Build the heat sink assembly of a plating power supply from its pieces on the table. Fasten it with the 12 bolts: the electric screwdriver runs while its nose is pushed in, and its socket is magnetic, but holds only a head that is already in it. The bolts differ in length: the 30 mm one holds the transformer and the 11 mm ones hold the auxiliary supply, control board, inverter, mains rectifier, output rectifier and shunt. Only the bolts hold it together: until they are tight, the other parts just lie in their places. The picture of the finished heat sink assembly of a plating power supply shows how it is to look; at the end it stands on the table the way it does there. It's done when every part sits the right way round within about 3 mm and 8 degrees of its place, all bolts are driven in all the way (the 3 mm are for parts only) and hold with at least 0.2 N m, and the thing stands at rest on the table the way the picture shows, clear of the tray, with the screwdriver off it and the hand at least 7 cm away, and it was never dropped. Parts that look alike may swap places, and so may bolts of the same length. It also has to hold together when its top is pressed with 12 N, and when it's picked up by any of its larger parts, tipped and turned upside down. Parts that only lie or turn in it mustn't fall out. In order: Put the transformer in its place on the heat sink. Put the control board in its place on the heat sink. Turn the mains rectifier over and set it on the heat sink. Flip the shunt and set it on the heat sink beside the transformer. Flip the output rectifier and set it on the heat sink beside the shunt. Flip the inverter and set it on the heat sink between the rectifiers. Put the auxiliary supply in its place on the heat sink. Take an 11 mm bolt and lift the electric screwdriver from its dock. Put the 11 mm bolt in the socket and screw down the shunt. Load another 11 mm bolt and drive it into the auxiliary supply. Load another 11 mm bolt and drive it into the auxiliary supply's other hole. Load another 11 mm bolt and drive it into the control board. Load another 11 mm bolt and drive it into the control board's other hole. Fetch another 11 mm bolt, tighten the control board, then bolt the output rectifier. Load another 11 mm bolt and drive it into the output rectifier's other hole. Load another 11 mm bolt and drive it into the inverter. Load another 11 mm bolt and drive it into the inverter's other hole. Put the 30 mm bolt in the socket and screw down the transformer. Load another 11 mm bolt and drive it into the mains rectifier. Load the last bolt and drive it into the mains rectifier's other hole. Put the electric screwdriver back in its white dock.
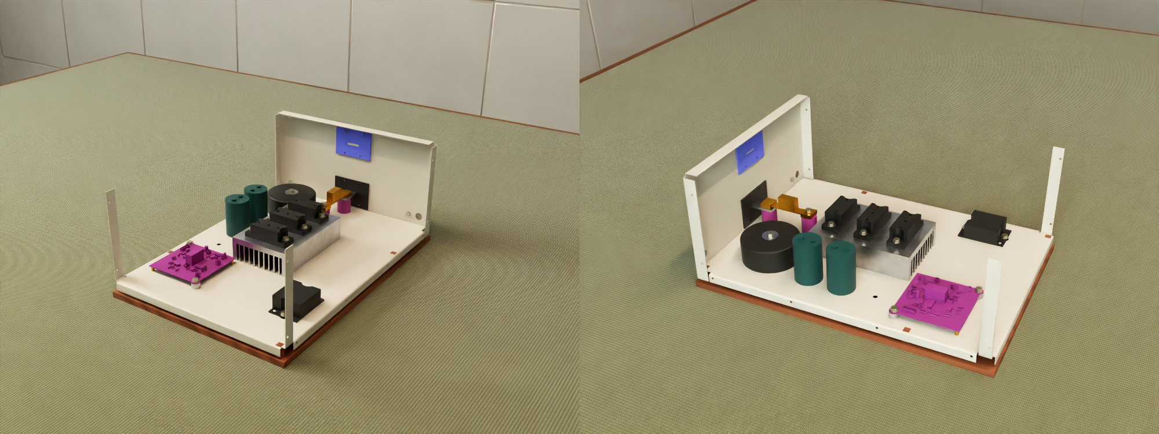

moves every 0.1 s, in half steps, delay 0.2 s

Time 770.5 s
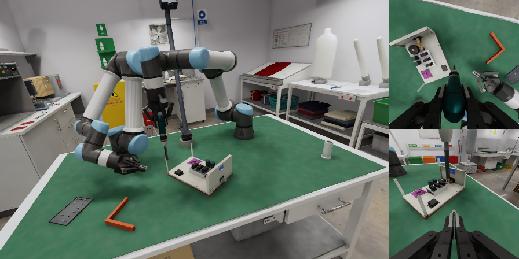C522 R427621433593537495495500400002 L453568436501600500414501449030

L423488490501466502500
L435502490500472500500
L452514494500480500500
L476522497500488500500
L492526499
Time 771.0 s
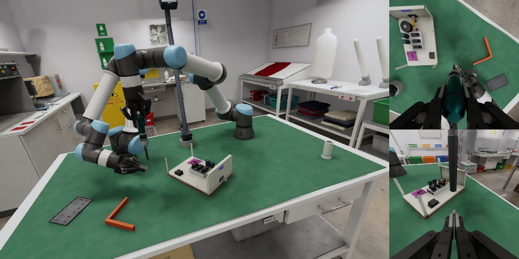C522 R427621433593537495495499400002 L432565434501600499433500426030

L497520500
L500510500
hold
hold
hold
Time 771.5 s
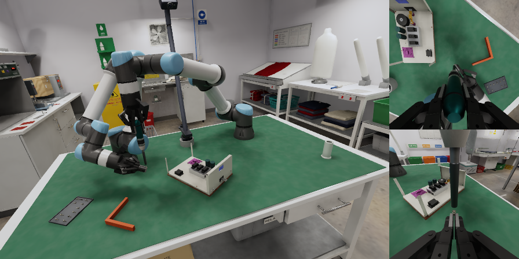C522 R427621433593537495495500400002 L430571433501600500436500423030

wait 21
L500500500
L500506500
L500512500
L500512500
L498508501
L498504501
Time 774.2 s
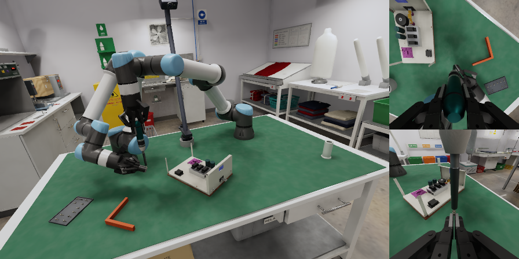C522 R427621433593537495495500400002 L430572433501600500436500423030

L498502501
L502500499
L502500499
L502502499
L500502500
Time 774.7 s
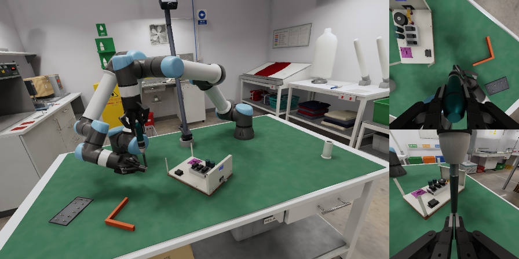C522 R427621433593537495495500400002 L430574433501600500436500423030

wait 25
L500498500
L500496500500502500500
L500498500500512500500
L503500500500522500500
L503500500500528500500
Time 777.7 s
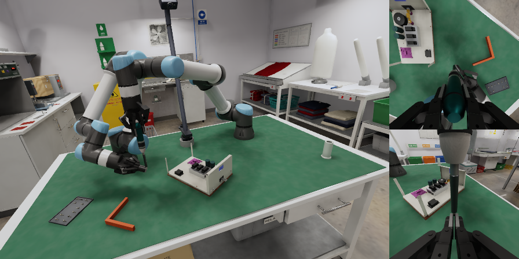C522 R427621433593537495495500400002 L430574433500600500434500425030

L501500502500528500500
L498500501500528500500
L498500501500526500500
L500498500500516500500
L502496499500508500500
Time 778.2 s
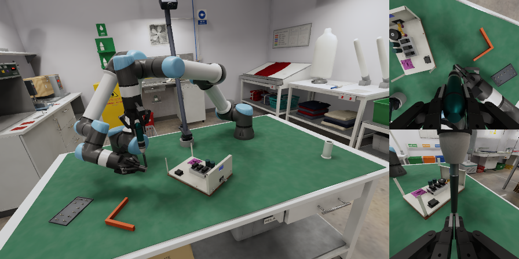C522 R427621433593538495495500400002 L431574433500600500417500444030

L502498499500512500500
L500500500500522500500
L500500500500526500500
L500500500500528500500
L500500500500528500500
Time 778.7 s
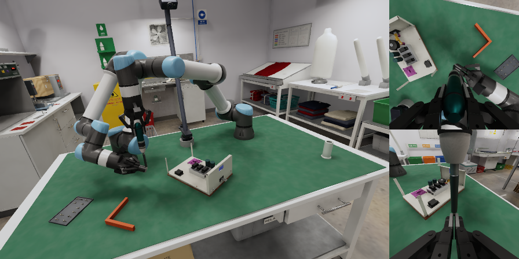C522 R427621433593537495495499400002 L431574433500600500409500458030

L500500500500528500500
L500500500500528500500
L500500500500528500500
L500498500500528500500
L500498500500528500500
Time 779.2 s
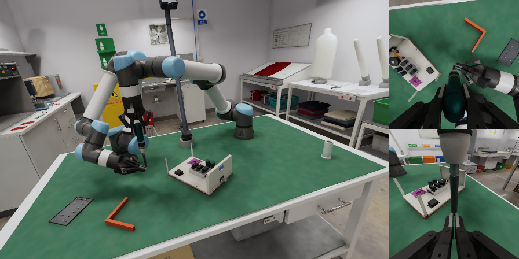C522 R427621433593538495495499400002 L431574433500600500401500483030

L500496500500528500500
L500498500500528500500
L500498500500528500500
L500496500500528500500
L500496500500528500500
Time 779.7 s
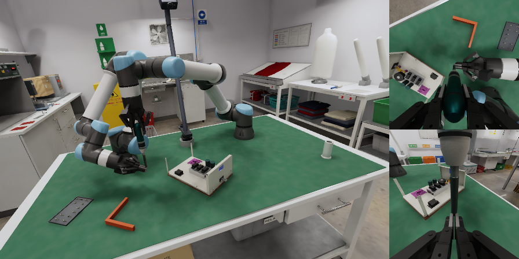C522 R427621433593537495495500400002 L431574433500600500401500511030

L500498500500528500500
L500498500500528500500
L500498500500526500500
L500498500500516500500
L500498500500504500500
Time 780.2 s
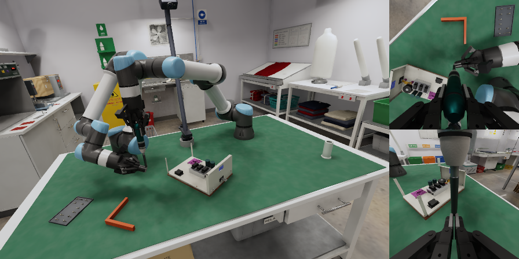C522 R427621433593537495495500400002 L431574433500600500407500536030

L500498500500494500500
L500498500500486500500
L500498500500484500500
L500498500500484500500
L500500500500484500500
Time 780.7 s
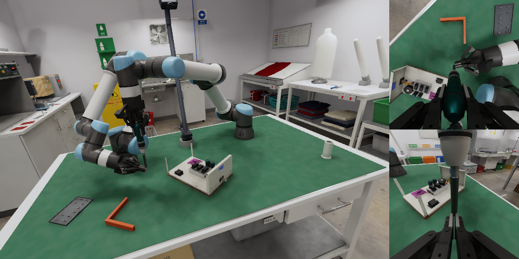C522 R427621433593537495495500400002 L431574433500600500406500535030

L500500500500486500500
L500500500500496500500
L500498500500504500500
L500498500500506500500
hold
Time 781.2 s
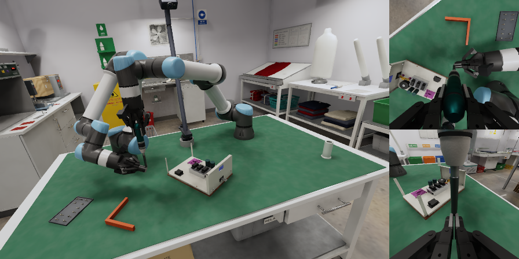C522 R427621433593537495495500400002 L431574433500600500403500526030

hold
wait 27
R500500500500500500514
R500500500500500500511
hold
hold
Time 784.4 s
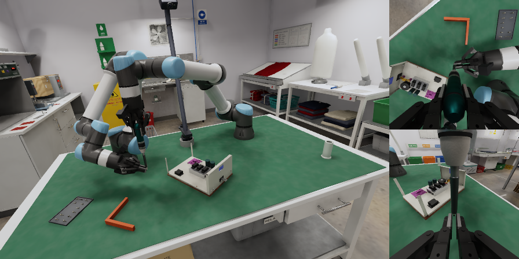C522 R427621433593537495495500400021 L431574433500600500404500528030

hold
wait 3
R490500501 L500494500
R472498501 L500482500
R446496496501500504500 L504474502
R421500489503500516500 L510478505
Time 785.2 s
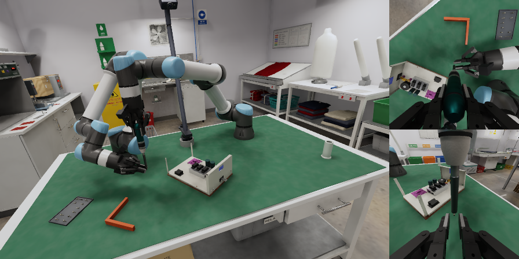C522 R427621434593537495495500400017 L431574433500600500404500528030

R410506482505500524492 L522490510
R411512477505502533500 L540502518
R421514473506502537500 L554510525
R427514471507502539500 L563518530
R428514470506502540500 L566524533
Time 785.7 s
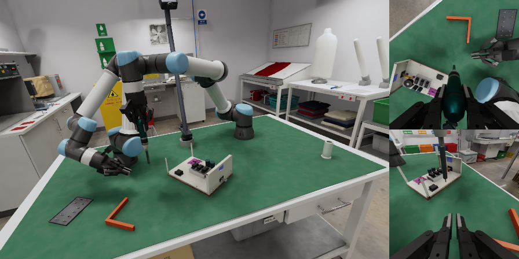C522 R406622430585552495493501400008 L436571436500600500404500528030

R431516470503502540500 L566526533
R431516470503502540500 L567526532
R431514470504504539500 L567528532
R431514470506504540500 L563532533
R431514470504504541500 L559536528
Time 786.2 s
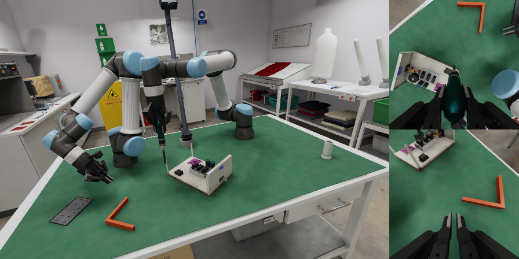C522 R387626422562578497491503400008 L453578444499600500404499527030

R431514470501504541500 L547538523
R431516470501504541500 L532538515
R431518470503506540500 L517536507
R431520470502506538500 L505534503
R435526471500504537500 L501530502
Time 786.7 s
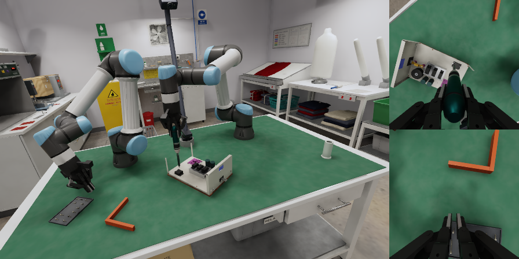C522 R368630415531595499486504401008 L467588451499600500404499528030

R446534475499502533500 L500522500
R460538482500502524500 L500516500
R482536492499502514500 L498510501
R495530497 L498506501
R500522500 L500502500
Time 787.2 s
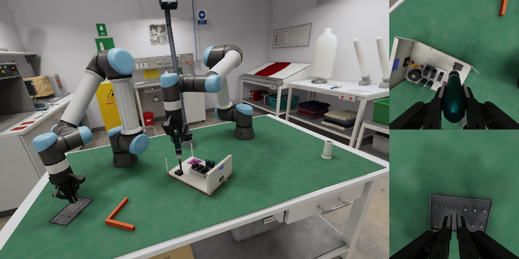C522 R352638408503600501482501402008 L468596451500600500404500528030

R500514500
hold
hold
hold
hold
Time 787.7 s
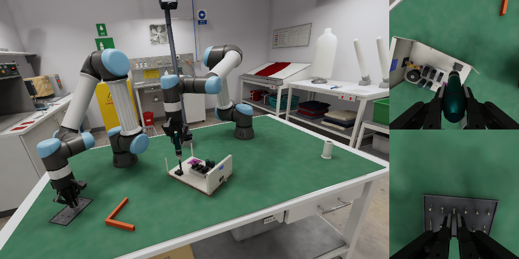C522 R352643408500600500482500402008 L468597451500600500404500528030

hold
hold
hold
hold
hold
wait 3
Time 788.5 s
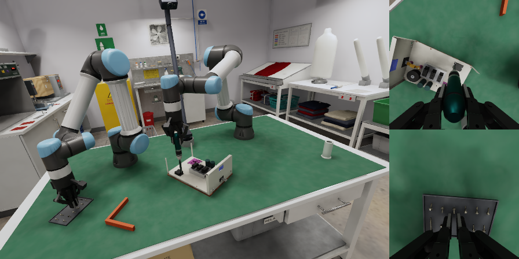C522 R352643408500600500482500402008 L468597451500600500404500528030

hold
hold
hold
hold
hold
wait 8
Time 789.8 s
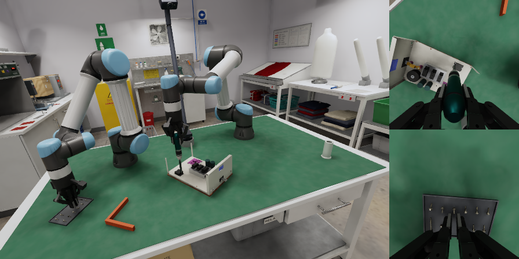C522 R352643408500600500482500402008 L468597451500600500404500528030

hold
hold
hold
hold
hold
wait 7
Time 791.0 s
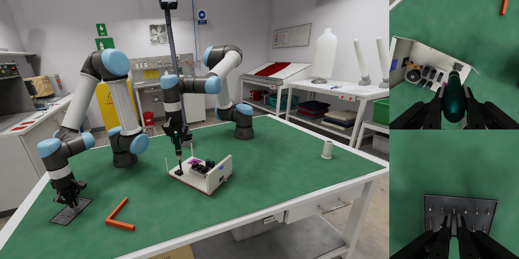C522 R352643408500600500482500402008 L468597451500600500404500528030

hold
hold
hold
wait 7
R500504500 L500500500
R500510500 L500504500
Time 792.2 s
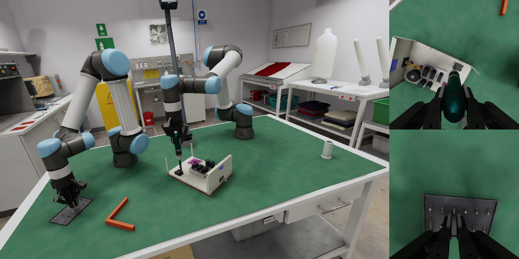C522 R352643408500600500482500402008 L468597451500600500404500528030

R500514500 L500506500
R500510500 L499504498
R500506500 L500502497
R500504500 L502504499
hold
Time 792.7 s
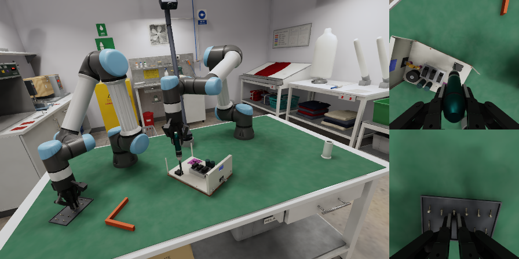C522 R352645408500600500482500402008 L468598451500600500404500528030

R500502500 L500502500
R500502500500500500495 L498502501
L498504501
L500502500
L502502499
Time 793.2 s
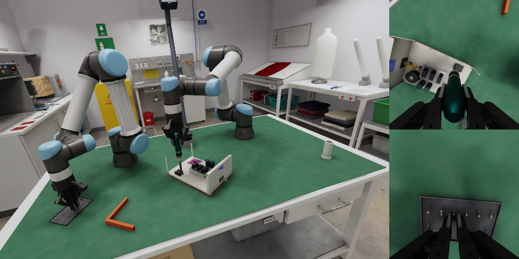C522 R352646408500600500482500402007 L468599451500600500404500528030

hold
L503500503
R500498500
R500490500 L498500504
R500482500 L496500501
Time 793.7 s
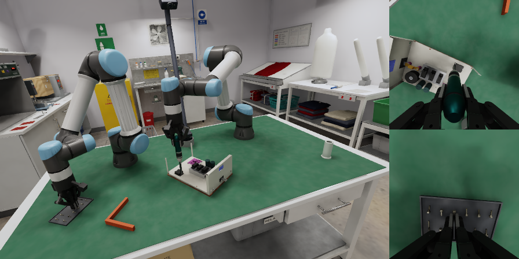C522 R352646408500600500482500402002 L468600451500600500404500527030

R500480500 L496500498
R500484500 L499500496
L502500496
L503500497
L501500502
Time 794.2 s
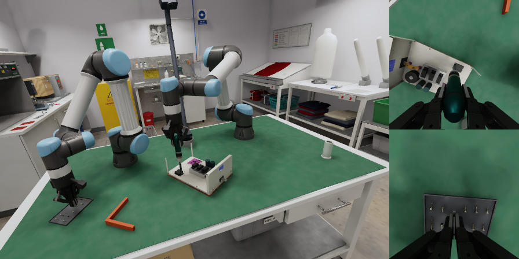C522 R352642408500600500482500402002 L468600451500600500404500528030

hold
hold
hold
hold
hold
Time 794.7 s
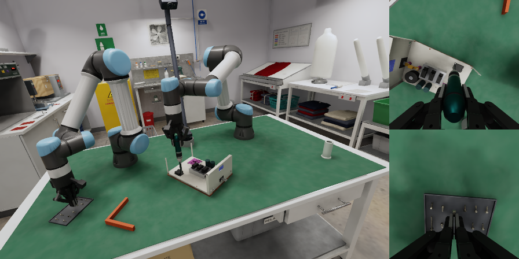C522 R352642408500600500482500402002 L468600451500600500404500528030

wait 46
R501496502 L500502500
R503484500502500499500 L500504500
R507474502502500496500 L500508500
R515468505502498490500 L500510500
R528470510501496483500
R537474513502496477500 L500508500
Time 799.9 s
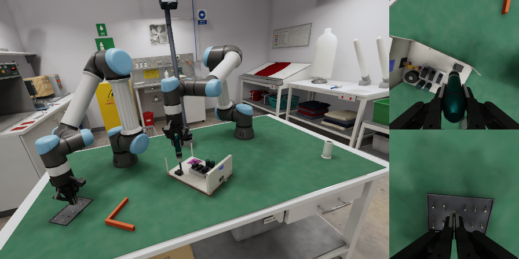C522 R352639408501600500482501402002 L468600451500600500404500528030

R543478516503494473500
R546482516503494473500
R546484516503494473500
R546488516502494472500
R546490516501494470500 L500508500
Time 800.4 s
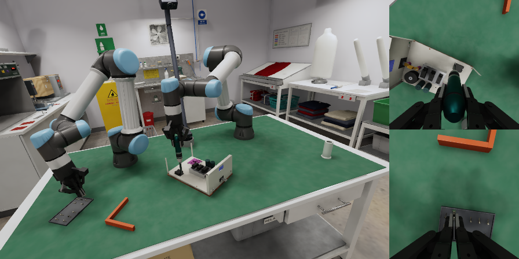C522 R362632411521598502487505401002 L468601451500600500404500528030

R546492516502494472500
R546492516502494472500
R544492517502494472500
R544492517502496472500 L500508500
R546492516501496470500
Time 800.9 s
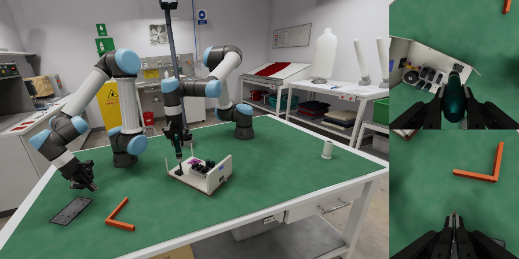C522 R375629416544590505494509401002 L468601451500600500404500528030

R546492516501494470500
R544492517501494470500
R544492517499496472500 L500508500
R546492516499496472500
R544490514499496472500
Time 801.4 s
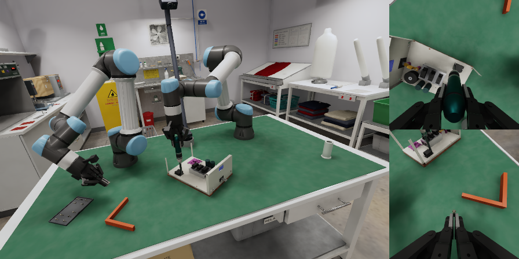C522 R387627420565575508501510400002 L468601451500600500404500528030

R543490516499496472500
R544492517499496472500 L501508502
R546492516499496472500
R546492516499496472500
R546492516499498472500
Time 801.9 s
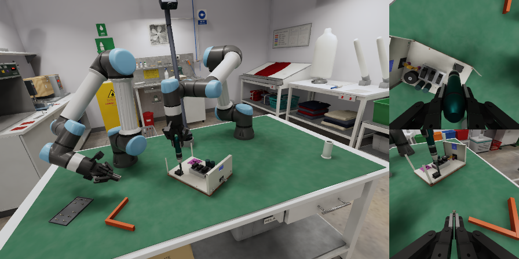C522 R399624425582556510507507401002 L468601451500600500404500528030

R547492517499498472500 L500508500
R548492516498498473500
R551492516498498473500
R551494516497498476500
R549498513499500480500
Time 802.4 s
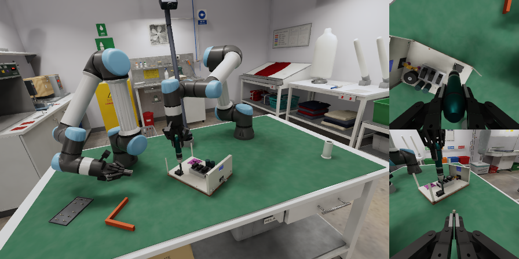C522 R413622429593534512511503401002 L468602451500600500404500527030

R540500510499500487500 L500508500
R532502506499500493500
R522504504
R515504502
R513502502
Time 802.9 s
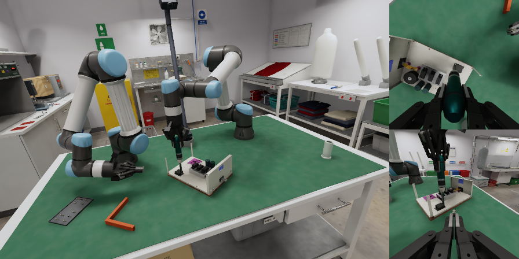C522 R425621432597519512512500401002 L468602451500600500404500528030

R508502501
hold
hold
L500508500
hold
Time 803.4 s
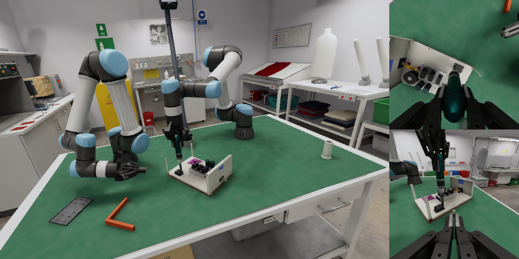C522 R428622433597519512512500401002 L468602451500600500404500527030

hold
hold
hold
hold
hold
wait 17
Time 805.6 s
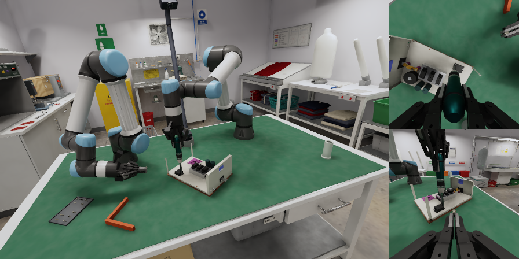C522 R428622433597519512512500401002 L468602451500600500404500527030

hold
hold
hold
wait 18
L500506500
L500492500
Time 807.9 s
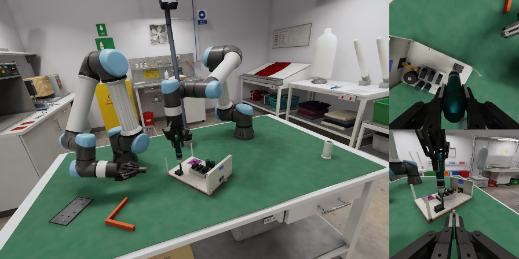C522 R428622433597519512512500401002 L468602451500600500404500528030

L500472500
L495456497500494500500
L486442493500488500500
L477442488500480500500
L467448484500470500500
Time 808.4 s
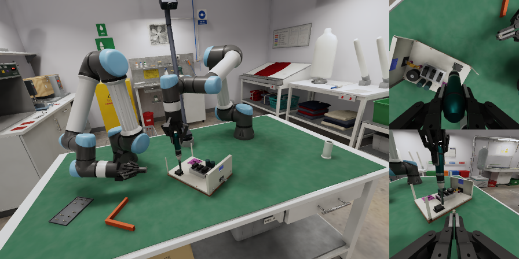C522 R428622433597519512512500401002 L467595451500600500403500524030

L459456480500464500500
L459464480500464500500
L459468480500466500500
L459468480500464500500
L460472482500464500500
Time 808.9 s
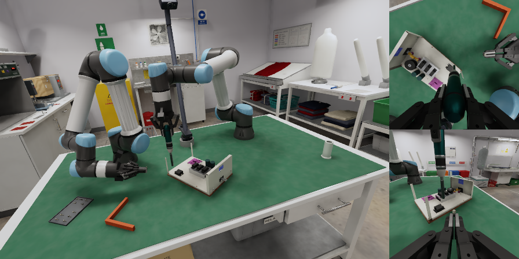C522 R428622433597519512512500401002 L457583446500600500400500495030

L460472482498464501500
L459474480498464501500
L460474479500466500500
L460474479501464502500
L459474480501464502500
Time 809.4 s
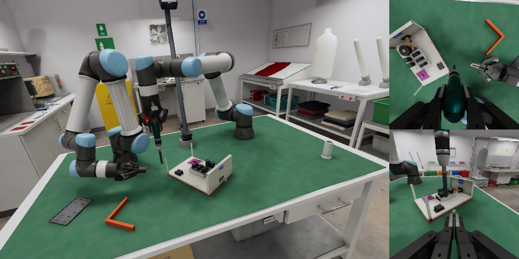C522 R428622433597519512512500401002 L446575441501600500408500462030

L459474480500466500500
L459476480500466500500
L463480482498468501500
L468488485500472500500
L477498488500480500500
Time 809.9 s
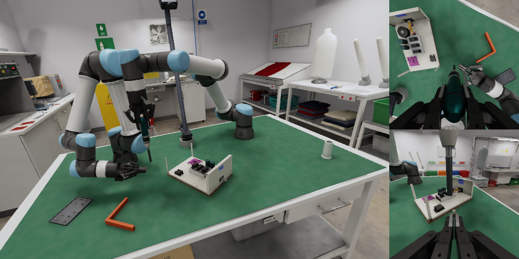C522 R428622433597519512512500401002 L435569435500600500425500433030

L485508492500486500500
L492510497
L497512500
hold
hold
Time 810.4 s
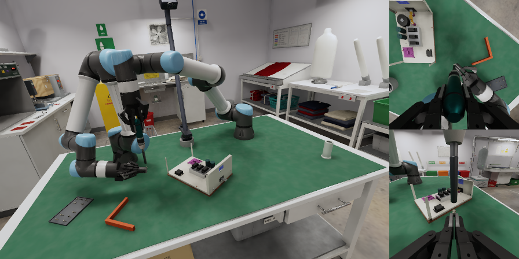C522 R428622433597519512512500401002 L430570433500600500436500423030

L500498500
hold
hold
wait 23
L500504500
L502512499
